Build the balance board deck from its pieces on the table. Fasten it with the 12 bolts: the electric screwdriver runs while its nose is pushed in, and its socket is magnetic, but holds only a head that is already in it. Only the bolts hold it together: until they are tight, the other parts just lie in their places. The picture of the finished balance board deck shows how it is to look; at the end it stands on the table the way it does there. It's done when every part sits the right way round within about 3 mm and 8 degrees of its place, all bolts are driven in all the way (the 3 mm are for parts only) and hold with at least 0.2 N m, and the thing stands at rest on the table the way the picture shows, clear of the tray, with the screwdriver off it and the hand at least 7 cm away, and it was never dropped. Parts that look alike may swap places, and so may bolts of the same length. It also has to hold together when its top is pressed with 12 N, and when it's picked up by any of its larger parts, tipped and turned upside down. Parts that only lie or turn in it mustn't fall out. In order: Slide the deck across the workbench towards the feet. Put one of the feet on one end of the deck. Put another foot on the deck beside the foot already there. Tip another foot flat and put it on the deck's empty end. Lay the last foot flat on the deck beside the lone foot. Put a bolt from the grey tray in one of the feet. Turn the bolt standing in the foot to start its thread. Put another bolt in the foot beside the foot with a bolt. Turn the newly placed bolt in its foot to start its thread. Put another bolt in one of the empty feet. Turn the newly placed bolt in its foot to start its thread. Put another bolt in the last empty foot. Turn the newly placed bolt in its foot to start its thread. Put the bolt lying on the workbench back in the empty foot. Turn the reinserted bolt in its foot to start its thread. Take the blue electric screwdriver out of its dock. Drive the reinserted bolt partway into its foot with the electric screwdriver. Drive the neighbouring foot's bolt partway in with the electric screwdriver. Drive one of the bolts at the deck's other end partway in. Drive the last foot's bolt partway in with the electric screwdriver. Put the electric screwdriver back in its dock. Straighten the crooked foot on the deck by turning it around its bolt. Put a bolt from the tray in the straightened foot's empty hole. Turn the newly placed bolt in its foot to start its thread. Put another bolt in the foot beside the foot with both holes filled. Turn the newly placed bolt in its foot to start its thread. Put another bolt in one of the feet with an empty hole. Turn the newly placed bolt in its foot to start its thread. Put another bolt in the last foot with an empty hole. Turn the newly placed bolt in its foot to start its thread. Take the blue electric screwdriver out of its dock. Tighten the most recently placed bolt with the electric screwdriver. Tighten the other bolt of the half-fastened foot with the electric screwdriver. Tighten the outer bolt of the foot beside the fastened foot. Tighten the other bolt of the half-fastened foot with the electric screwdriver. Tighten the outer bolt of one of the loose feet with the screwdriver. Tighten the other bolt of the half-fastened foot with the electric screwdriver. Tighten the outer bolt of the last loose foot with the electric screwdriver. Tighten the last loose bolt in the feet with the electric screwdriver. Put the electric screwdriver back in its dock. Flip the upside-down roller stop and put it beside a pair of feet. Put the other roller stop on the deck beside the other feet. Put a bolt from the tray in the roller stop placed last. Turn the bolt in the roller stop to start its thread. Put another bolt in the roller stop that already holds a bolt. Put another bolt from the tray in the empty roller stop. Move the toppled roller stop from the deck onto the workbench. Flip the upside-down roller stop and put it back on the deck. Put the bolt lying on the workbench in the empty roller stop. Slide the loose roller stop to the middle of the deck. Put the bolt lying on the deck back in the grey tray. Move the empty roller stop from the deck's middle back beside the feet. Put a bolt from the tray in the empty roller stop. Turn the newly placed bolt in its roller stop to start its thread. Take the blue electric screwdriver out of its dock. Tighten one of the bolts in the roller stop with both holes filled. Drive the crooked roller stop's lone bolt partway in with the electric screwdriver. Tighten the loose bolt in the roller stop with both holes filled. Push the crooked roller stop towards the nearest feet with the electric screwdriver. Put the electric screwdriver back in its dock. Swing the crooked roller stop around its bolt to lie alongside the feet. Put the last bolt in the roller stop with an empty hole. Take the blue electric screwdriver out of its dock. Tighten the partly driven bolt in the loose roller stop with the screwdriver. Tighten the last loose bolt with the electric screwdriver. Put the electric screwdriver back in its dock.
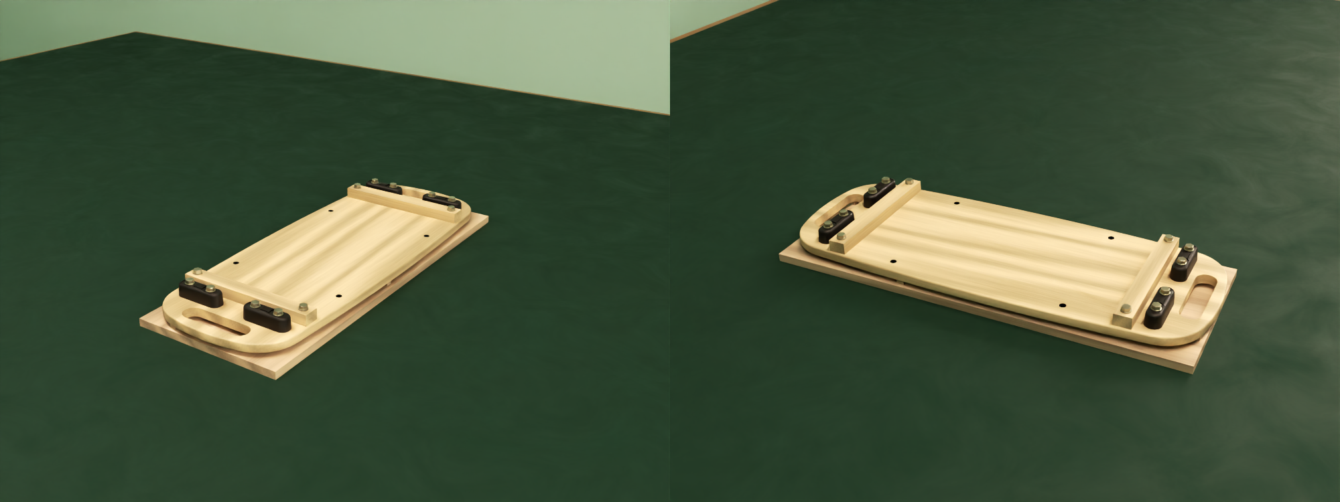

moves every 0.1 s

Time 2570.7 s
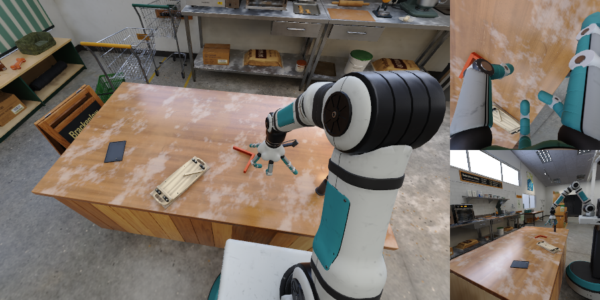C551 R546675370502600499435500424056t500456646i612464630m519526634r481526634l388463629e548540300

R453520509501482501500t500511488m494492498r506492498
R454520510501482501500t500511489m496495499r503495499
R454520510500481501500t500510493m497496499r502497499
R455521510500481501500t500509497r501499500
R454520510501482501500t500507499r501499500
